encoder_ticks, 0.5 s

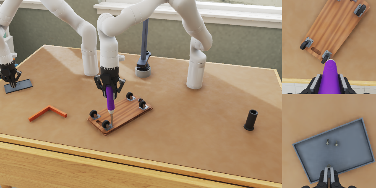R joints -43 41 13 102 -14 38 -94, 348 -695 44, 0 0 -100, -37 93 0, 2. L joints 23 46 -30 61 21 75 131, 544 -32 211, 3 -5 -100, 0 100 -5, 35. Camera 1430 303 868, -80 -18 -57, -22 98 0
1555,2517,2196,3213,1887,2480,979,2,2306,2572,1703,2738,2290,2907,3536,35

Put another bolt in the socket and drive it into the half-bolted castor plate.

1556,2448,2137,3220,1954,2570,1096,0,2306,2572,1703,2737,2290,2908,3536,27
